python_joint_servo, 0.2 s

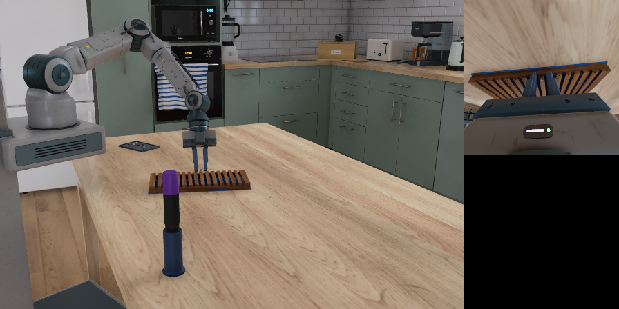R joints -14 71 -54 110 51 34 63, 421 -288 35, -25 -34 -90, 80 -61 1, 20. Torso joints 560. Base. Camera -593 -1488 513, 67 69 -27, 72 -69 0
arm.servo_j([-0.246, 1.232, -0.941, 1.921, 0.899, 0.595, 1.107])
arm.gripper.move(0.020)
torso.move(0.560)
base.move(0.000, 0.000, 0.000)

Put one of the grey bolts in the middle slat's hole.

arm.servo_j([-0.243, 1.229, -0.940, 1.921, 0.899, 0.597, 1.103])
arm.gripper.move(0.021)
